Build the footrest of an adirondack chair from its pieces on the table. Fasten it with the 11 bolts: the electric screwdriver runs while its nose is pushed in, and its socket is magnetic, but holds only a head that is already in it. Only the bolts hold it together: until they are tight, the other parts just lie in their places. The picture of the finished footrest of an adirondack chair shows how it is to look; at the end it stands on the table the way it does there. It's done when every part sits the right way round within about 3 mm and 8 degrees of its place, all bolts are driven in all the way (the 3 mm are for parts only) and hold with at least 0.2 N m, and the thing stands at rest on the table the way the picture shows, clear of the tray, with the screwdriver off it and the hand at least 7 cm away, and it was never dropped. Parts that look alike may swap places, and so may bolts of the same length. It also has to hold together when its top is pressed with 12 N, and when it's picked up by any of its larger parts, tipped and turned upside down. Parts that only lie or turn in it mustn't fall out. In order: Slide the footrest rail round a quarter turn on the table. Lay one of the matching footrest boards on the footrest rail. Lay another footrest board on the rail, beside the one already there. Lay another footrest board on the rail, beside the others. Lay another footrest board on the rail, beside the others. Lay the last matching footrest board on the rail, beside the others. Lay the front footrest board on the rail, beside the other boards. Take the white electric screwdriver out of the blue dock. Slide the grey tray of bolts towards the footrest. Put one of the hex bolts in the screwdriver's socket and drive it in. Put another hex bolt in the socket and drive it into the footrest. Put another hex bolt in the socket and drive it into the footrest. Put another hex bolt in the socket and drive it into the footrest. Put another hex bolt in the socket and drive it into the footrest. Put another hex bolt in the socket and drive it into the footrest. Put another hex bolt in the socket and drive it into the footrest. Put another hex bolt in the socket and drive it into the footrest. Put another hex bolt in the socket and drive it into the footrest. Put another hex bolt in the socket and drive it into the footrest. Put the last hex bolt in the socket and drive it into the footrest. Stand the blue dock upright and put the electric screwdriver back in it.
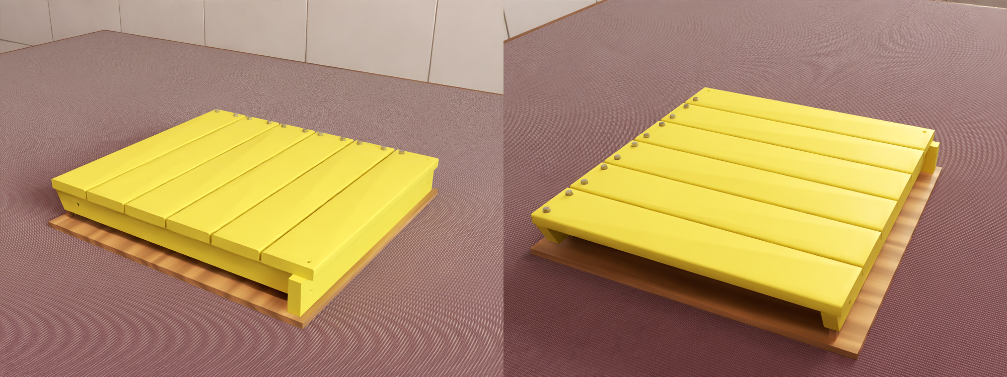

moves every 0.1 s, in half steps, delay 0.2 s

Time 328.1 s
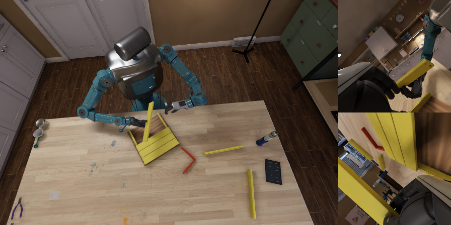C563 R448740354575436486565576497005t515535624i520555625m504556626e327749384 L491735372445583488577555531035t515479625i521428625m504428626e534744442

R488504470516522526500 L582540538513470488500
R488504470515522527500e495448472 L582538538513470488500
R488502470515522527500 L585538538513470488500
R487504471516522526500 L584536536513472488500
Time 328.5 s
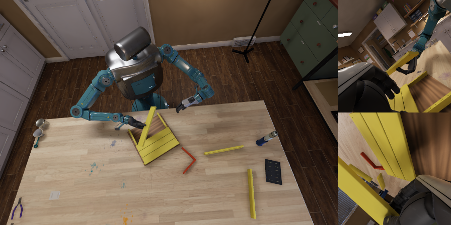C563 R445742347582454467548588497005t515535624i520555625m504556626e325737377 L509743379456589485572545553035t515479625i521428625m504428626e541746458

R488502470516522526500 L581536533513472488500
R488502470515522527500 L574532532512474489500
R490502471515522527500 L563528529510478490500
R491502470516522526500 L547522521507482490500
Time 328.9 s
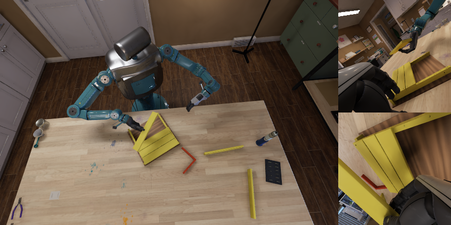C563 R442744340582475449530595501005t515535624i520555625m504556626e326730373 L527751387467593486563534570035t515479625i521428625m504428626e546744471

R490500469516522526500 L532516514504488493500
R488500470515522527500 L520510509503494497500
R490502471515522527500 L510506505
R491504470513522526500
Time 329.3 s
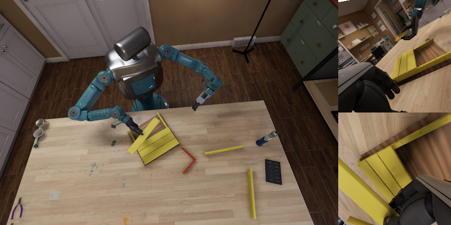C563 R440745333576497435512599509005t515535624i520555625m504556626e333729367 L535755390472595486557528577035t515479625i521428625m504428626e547744476

R490502469515522524500
R490502469516522526500
R491500470516522526500m500493497
R494502473513520523500
